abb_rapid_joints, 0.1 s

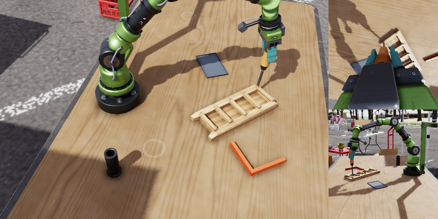R joints -15 33 4 73 -23 71 -20, 524 169 191, 22 7 -97, 35 -94 1, 39. Camera 374 -795 888, -16 65 -74, 97 24 1
MoveAbsJ [-15.2,33.2,4.4,72.5,-22.9,71.4,-20.3], vmax, fine, tool0;
g_MoveTo 38.8;

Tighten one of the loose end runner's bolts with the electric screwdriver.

MoveAbsJ [-15.0,33.5,4.6,73.5,-22.0,69.6,-19.7], vmax, fine, tool0;
g_MoveTo 29.1;
